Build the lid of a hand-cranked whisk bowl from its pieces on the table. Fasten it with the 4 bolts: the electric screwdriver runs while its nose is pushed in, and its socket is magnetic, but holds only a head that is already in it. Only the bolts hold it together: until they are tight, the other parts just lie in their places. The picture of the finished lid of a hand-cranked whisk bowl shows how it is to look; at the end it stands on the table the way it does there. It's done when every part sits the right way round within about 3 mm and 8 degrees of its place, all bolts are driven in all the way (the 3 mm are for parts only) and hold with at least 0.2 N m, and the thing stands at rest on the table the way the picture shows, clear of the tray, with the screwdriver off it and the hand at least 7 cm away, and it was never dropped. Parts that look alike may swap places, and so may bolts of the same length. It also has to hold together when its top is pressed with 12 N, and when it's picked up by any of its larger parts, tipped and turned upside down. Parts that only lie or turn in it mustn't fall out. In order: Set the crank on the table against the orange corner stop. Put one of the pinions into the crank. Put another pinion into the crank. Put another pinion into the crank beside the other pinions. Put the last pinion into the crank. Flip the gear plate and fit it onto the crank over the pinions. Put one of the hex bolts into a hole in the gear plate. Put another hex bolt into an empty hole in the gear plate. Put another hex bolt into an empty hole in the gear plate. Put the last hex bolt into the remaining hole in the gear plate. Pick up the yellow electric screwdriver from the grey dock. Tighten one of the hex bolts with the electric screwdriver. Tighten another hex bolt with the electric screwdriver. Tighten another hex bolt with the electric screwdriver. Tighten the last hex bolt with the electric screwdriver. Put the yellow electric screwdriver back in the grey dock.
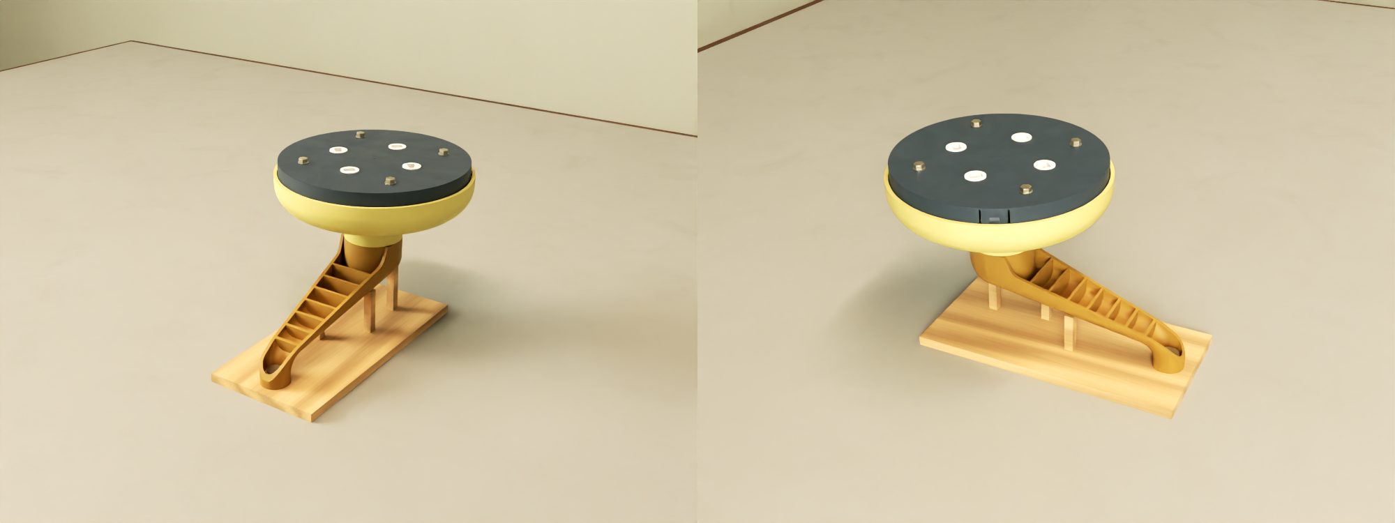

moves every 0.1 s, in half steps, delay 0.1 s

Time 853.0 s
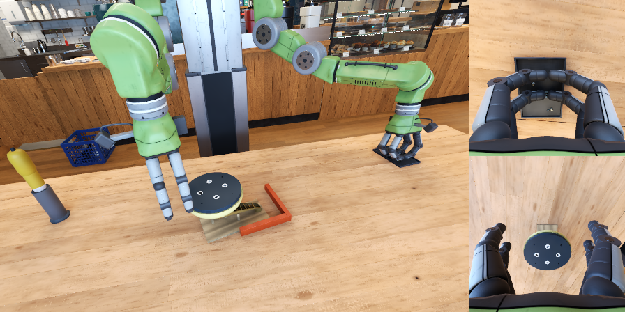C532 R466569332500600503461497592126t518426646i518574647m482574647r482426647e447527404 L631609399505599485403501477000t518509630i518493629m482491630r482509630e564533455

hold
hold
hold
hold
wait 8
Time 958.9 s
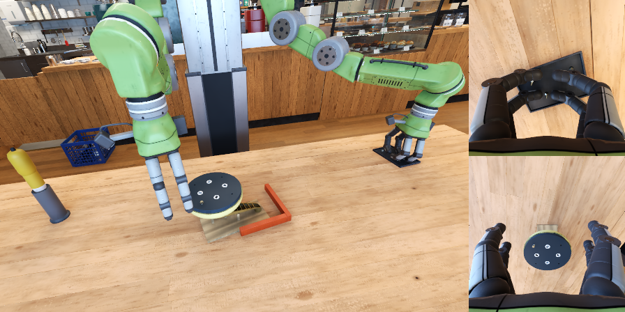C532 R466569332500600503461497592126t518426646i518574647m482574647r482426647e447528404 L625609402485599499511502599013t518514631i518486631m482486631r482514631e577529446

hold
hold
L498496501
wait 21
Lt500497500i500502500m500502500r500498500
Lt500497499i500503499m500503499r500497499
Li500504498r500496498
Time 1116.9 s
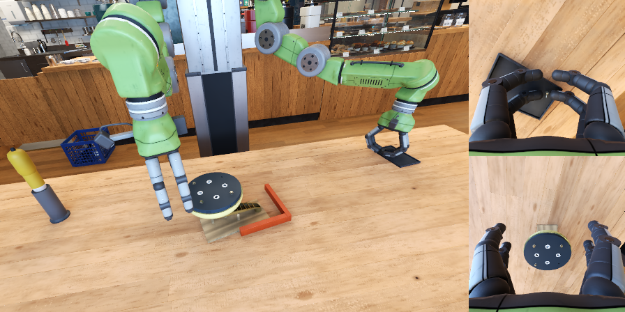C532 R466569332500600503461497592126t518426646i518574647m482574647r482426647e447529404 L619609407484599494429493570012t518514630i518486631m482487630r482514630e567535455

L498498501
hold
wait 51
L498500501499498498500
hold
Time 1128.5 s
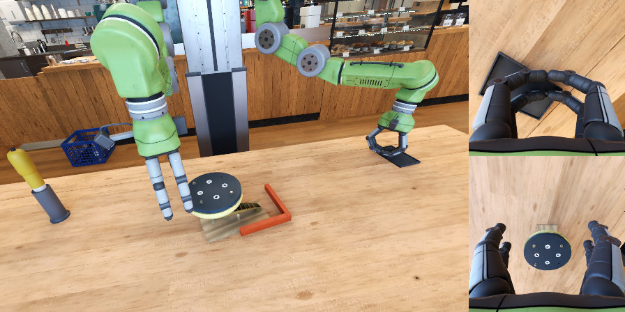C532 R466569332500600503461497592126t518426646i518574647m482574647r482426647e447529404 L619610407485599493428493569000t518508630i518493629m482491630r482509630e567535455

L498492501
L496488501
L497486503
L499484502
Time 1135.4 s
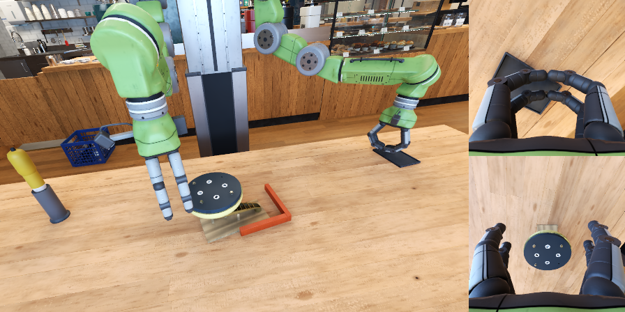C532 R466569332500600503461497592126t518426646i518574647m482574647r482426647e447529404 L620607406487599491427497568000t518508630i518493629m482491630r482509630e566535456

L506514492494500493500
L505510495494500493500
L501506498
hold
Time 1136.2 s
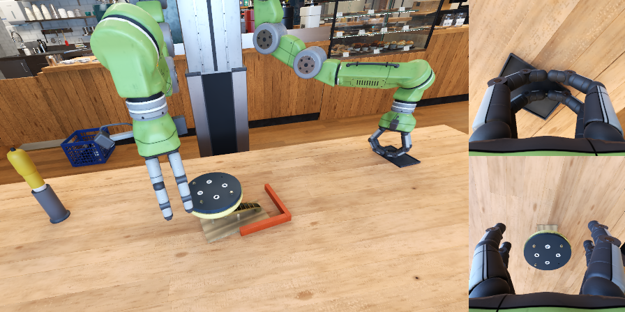C532 R466569332500600503461497592126t518426646i518574647m482574647r482426647e447529404 L621609404491599488427502568000t518508630i518493629m482491630r482509630e565537456

hold
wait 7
Lm500502499
Lt500502500i500498501m500500499r500501500
Lt500505500i500495501m500497500r500504500
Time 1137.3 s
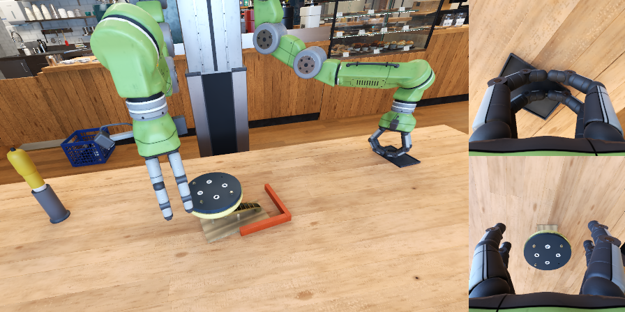C532 R466569332500600503461497592126t518426646i518574647m482574647r482426647e447529404 L621609404491599488427502568000t518508630i518493629m482491630r482509630e565537456

Lt500506501i500493502m500495501r500505501
Li500495501
hold
hold
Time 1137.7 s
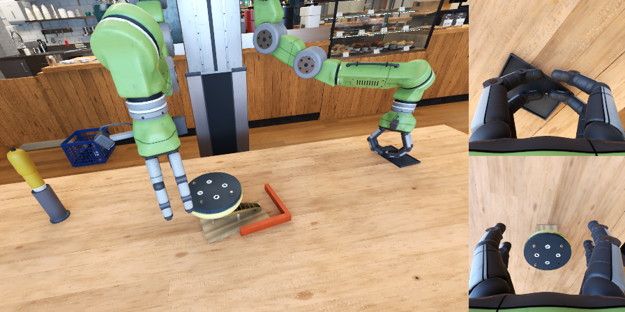C532 R466569332500600503461497592126t518426646i518574647m482574647r482426647e447529404 L621609404491599488427502568012t518514631i518486631m482486631r482514631e565537456

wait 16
L498496501t500501500i500499500m500499500r500501500
L498492501
L496490501t500502500i500498500m500498500r500502500
L496488501t500501500
hold
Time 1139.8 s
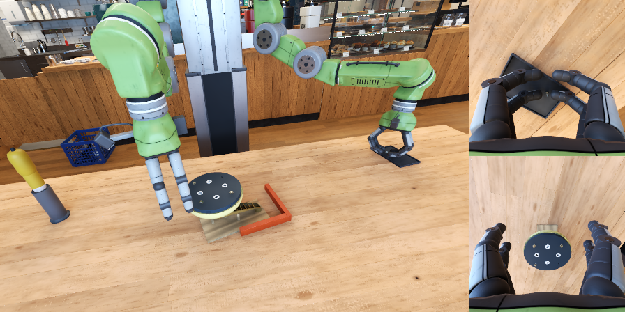C532 R466569332500600503461497592126t518426646i518574647m482574647r482426647e447529404 L621608404492599488427502568015t518516631i518485631m482485631r482515631e564536456

hold
L499498502
hold
hold
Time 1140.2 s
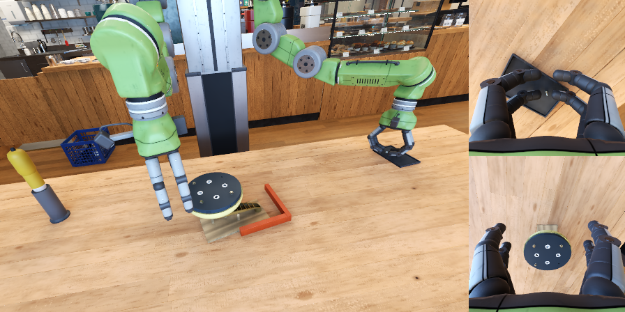C532 R466569332500600503461497592126t518426646i518574647m482574647r482426647e447529404 L621607404492599488427502568016t518516631i518484631m482484631r482516631e564536456

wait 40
L498498501500498500500
L498498501500494500500
L498500501500490500500t500499500i500501500m500501500r500499500
L500502500500482500500
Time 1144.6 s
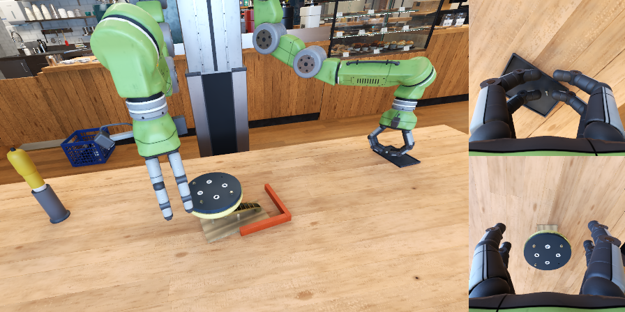C532 R466569332500600503461497592126t518426646i518574647m482574647r482426647e447529404 L621608404492599487425502566016t518516631i518484631m482484631r482516631e564536456

L502502499500478500500t500498499i500502499m500502499r500498499
L502502499498476501500t500496498i500505497m500505497r500495497
L500504500498480501500t500494497i500508496m500508496r500492496
L498504501t500500501i500499501m500500501r500500501
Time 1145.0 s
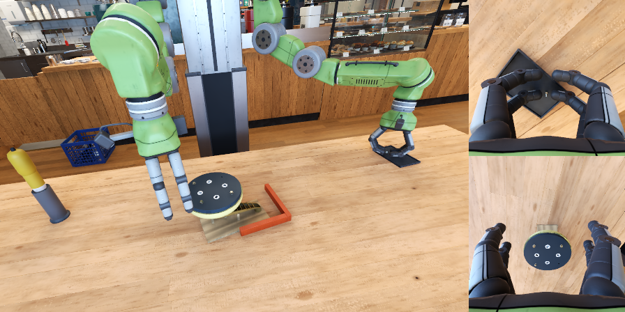C532 R466569332500600503461497592126t518426646i518574647m482574647r482426647e447529404 L622609404493599486415502553009t518513629i518488629m482487629r482512629e564537457

L499502502499496498500
L499500502
L498498501500500500500i500498501r500502501
Lt500501500
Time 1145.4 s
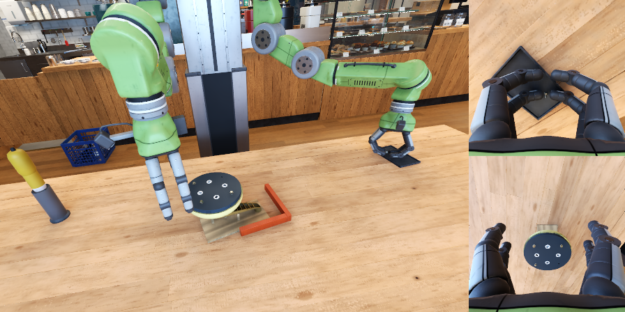C532 R466569332500600503461497592126t518426646i518574647m482574647r482426647e447529404 L623609404494599485414503550011t518513631i518486630m482487630r482513630e563537457

hold
hold
hold
L499498502
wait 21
Lt500499500i500501500r500499500
Li500502499m500501499r500498499
Lt500497499i500503499m500503499r500497499
Li500503499m500504499r500497499
Lm500503499
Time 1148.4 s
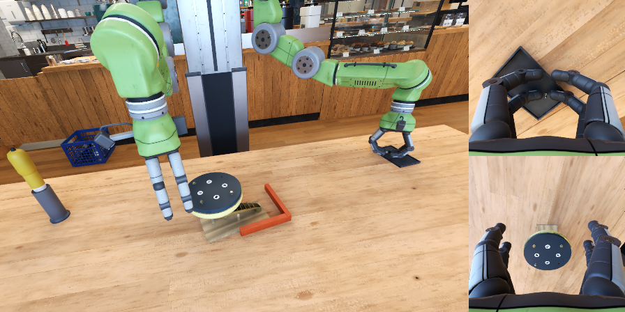C532 R466569332500600503461497592126t518426646i518574647m482574647r482426647e447529404 L623609404494599486414502550008t518512630i518488630m482488630r482512630e563537457

Lt500499499i500502499m500502499r500498499
Lt500499500
Lt500499500m500501500
Lt500499500i500501500m500501500r500499500
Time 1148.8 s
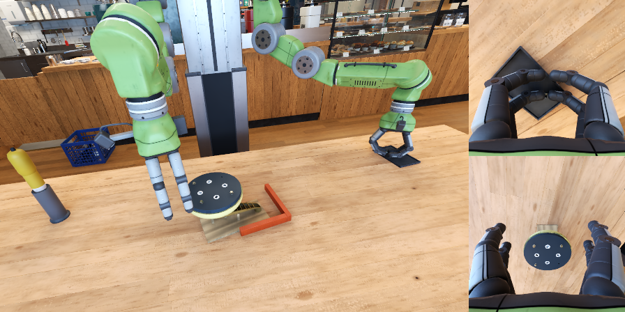C532 R466569332500600503461497592126t518426646i518574647m482574647r482426647e447529404 L623609404494599486414502550005t518511629i518490629m482490629r482510629e563537457

Lt500499500i500501500m500501500r500499500
Lt500499500i500502500m500501500r500498500
Lt500499500m500502500
Lt500499500
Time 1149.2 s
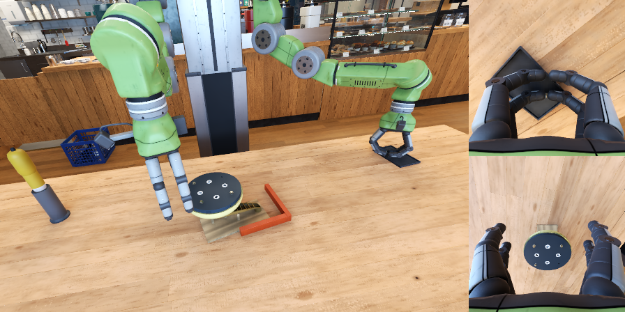C532 R466569332500600503461497592126t518426646i518574647m482574647r482426647e447529404 L623609404494599486414502550003t518510630i518491629m482491629r482509629e563537457

Lt500499500i500501500
Lr500498499
hold
hold
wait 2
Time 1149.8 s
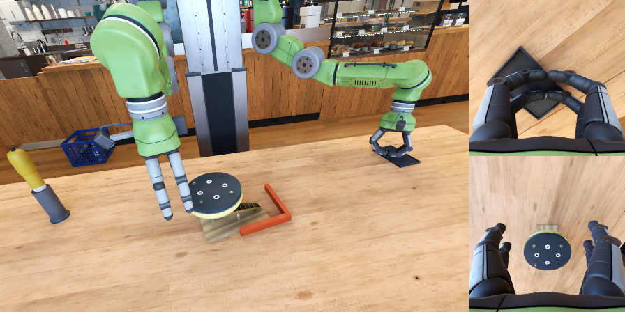C532 R466569332500600503461497592126t518426646i518574647m482574647r482426647e447529404 L623609404494599486414502550000t518508629i518492629m482491630r482509630e563537457

L498500501
hold
hold
Lm500502499
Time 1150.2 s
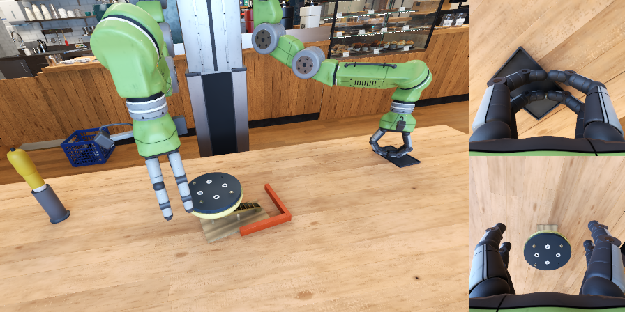C532 R466569332500600503461497592126t518426646i518574647m482574647r482426647e447529404 L623610404494599486414502550000t518508629i518492629m482491630r482509630e564537457

hold
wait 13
L499496502
L499492502
L498488501
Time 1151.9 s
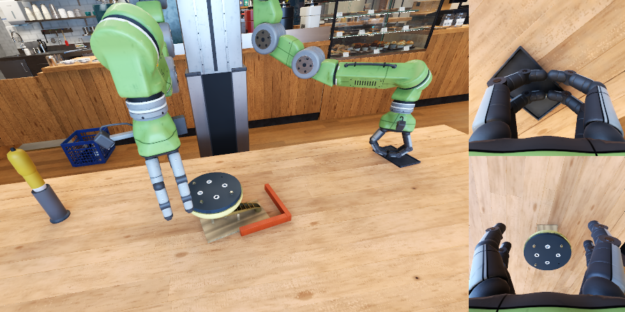C532 R466569332500600503461497592126t518426646i518574647m482574647r482426647e447529404 L623609404494599486414502550000t518508629i518492629m482491630r482509630e564537457

L498486501
L497484503
L497482503
L498486501
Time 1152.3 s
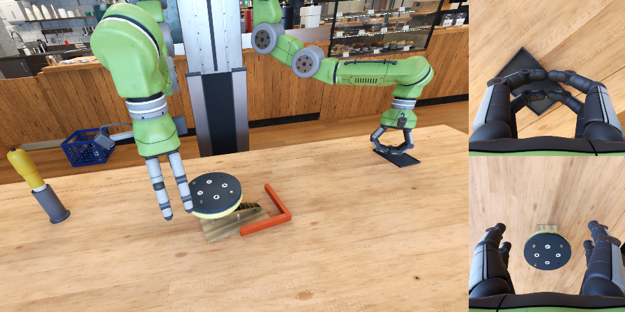C532 R466569332500600503461497592126t518426646i518574647m482574647r482426647e447529404 L623606404494599485414502550000t518508629i518492629m482491630r482509630e563536457

hold
hold
L499498502
hold
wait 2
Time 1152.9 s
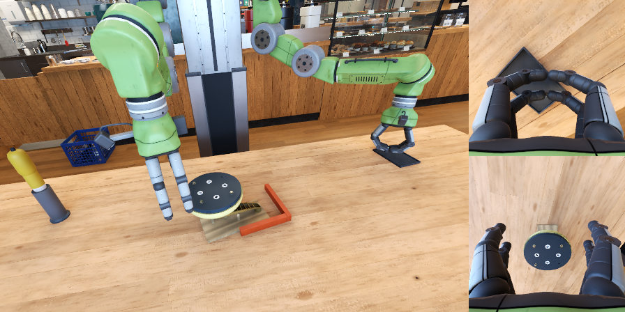C532 R466569332500600503461497592126t518426646i518574647m482574647r482426647e447529404 L623605404494599486414502550000t518508629i518492629m482491630r482509630e563536457

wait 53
L498500501
L499506502
L501514502
L501518502
L501512502
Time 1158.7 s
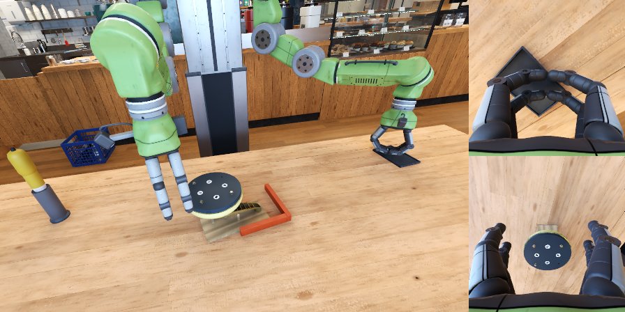C532 R466569332500600503461497592126t518426646i518574647m482574647r482426647e447529404 L623609404494599486414502550000t518508629i518492629m482491630r482509630e564536457

L501504502
hold
hold
hold
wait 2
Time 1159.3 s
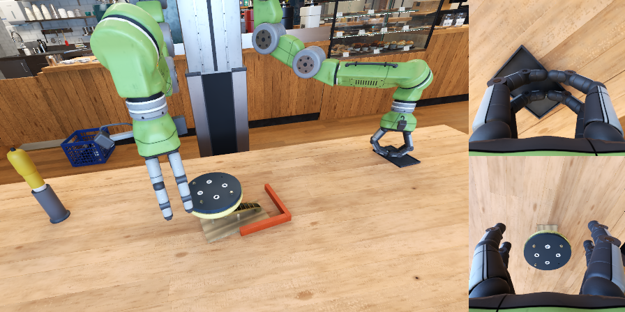C532 R466569332500600503461497592126t518426646i518574647m482574647r482426647e447529404 L623609404494599486414502550000t518508629i518492629m482491630r482509630e564537457

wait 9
Lt500502500i500497501m500499500r500501500
Lt500505501i500494502m500496501r500504501
Lt500505501m500495501r500505501
Li500496501
hold
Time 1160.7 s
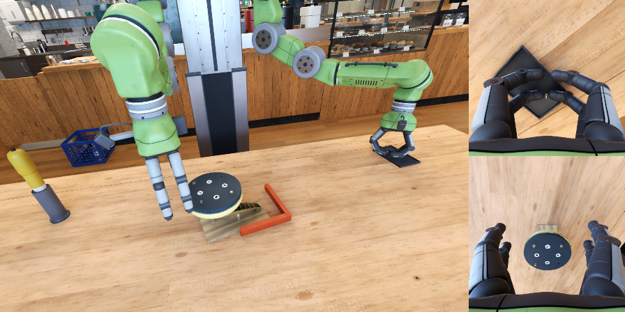C532 R466569332500600503461497592126t518426646i518574647m482574647r482426647e447529404 L623609404494599486414502550011t518513630i518487631m482486631r482513631e564537457

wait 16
Lt500501500i500499500m500499500r500501500
L498496501
L498492501
L499488502t500502500i500498500m500499500r500502500
L499488502m500499500
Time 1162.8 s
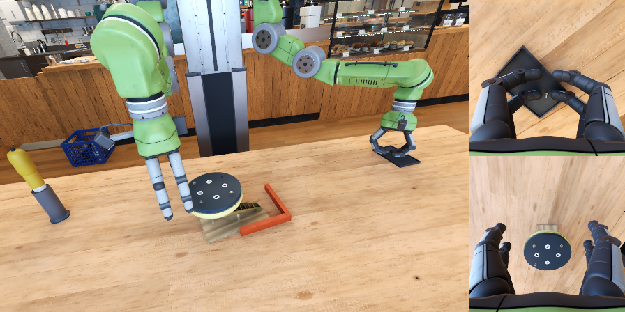C532 R466569332500600503461497592126t518426646i518574647m482574647r482426647e447529404 L623608404494599485414502550013t518515630i518486631m482485631r482515631e564536457

Lt500501500r500501500
hold
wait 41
L499500502t500498500i500502499m500502499r500498499
L499504502501498498500t500496498i500506497m500506497r500494497
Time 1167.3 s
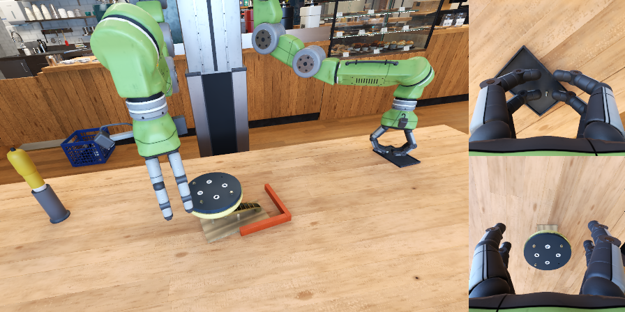C532 R466569332500600503461497592126t518426646i518574647m482574647r482426647e447529404 L623608404494599486414502550016t518516630i518484631m482484631r482516631e564536457

L499508502t500493497i500511495m500511495r500490495
L499506502500498500500t500492496i500512494m500512494r500489494
L499502502t500502501i500497502m500496502r500503502
Lt500505503
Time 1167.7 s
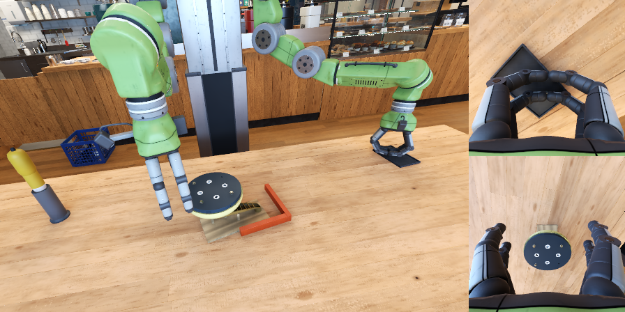C532 R466569332500600503461497592126t518426646i518574647m482574647r482426647e447529404 L624609404495599486413502549000t518508627i518494626m482494626r482507626e564537457

hold
Lr500503502
hold
hold
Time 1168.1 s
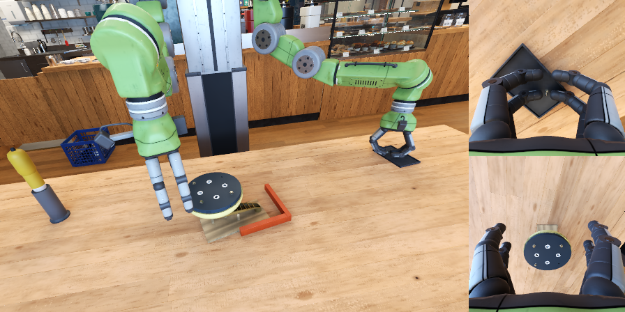C532 R466569332500600503461497592126t518426646i518574647m482574647r482426647e447529404 L624609404495599486413502549012t518514631i518486630m482486630r482514631e564537457

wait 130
L498498501
L495496497500506500500
L493494496500512500500
L493496498500510500500
L496502501
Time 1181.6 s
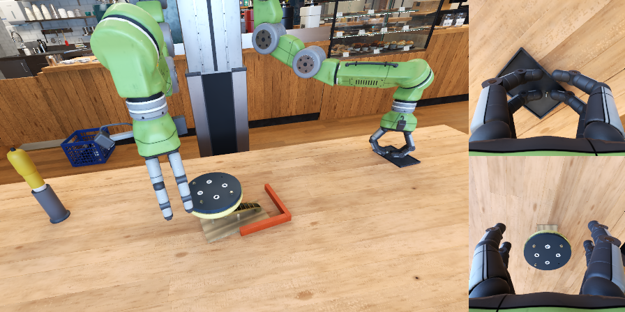C532 R466569332500600503461497592126t518426646i518574647m482574647r482426647e447529404 L623609403494599486416502554012t518514631i518486630m482486630r482514631e564536457

hold
hold
L498498501
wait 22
Lt500497500i500502500m500502500r500498500
Lt500497499i500502499m500502499r500497499
Lt500497499i500503499m500503499r500496498
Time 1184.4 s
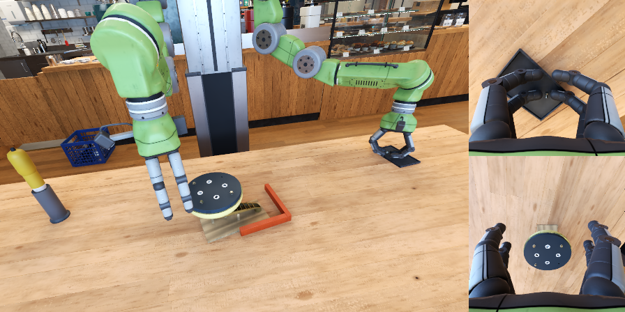C532 R466569332500600503461497592126t518426646i518574647m482574647r482426647e447529404 L623610403494599486416502554010t518513631i518487630m482487630r482513631e564536456

Lt500498499
hold
Li500501500m500502500r500499500
Lt500499500i500501500r500499500
Li500501500
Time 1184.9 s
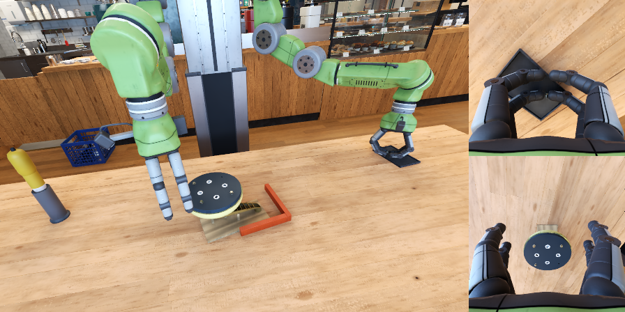C532 R466569332500600503461497592126t518426646i518574647m482574647r482426647e447529404 L623609403494599486416502554004t518510630i518490629m482490629r482510629e564536456

Lt500499500i500502500r500499500
Lt500499500m500501500r500499500
Lt500499500r500499500
Lt500499500i500501500m500502500r500499500
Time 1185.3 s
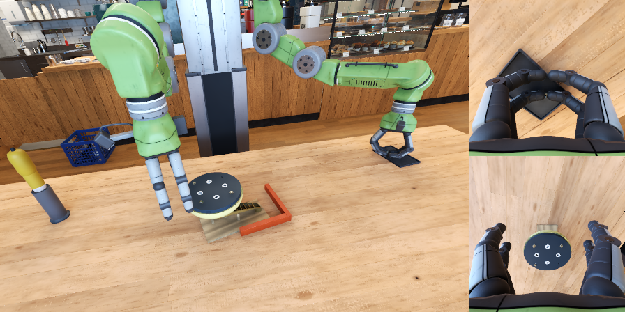C532 R466569332500600503461497592126t518426646i518574647m482574647r482426647e447529404 L623610403494599486416502554002t518509630i518491629m482490630r482509629e564536456

Lt500499500r500498500
Lt500499500i500501500m500502499
Lt500499500
hold
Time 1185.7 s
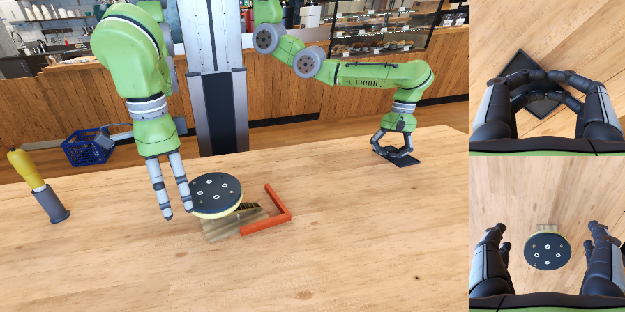C532 R466569332500600503461497592126t518426646i518574647m482574647r482426647e447529404 L623609403494599486416502554000t518508630i518492629m482491630r482509630e564536456

hold
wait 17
L499496502
L499492502
L498486501
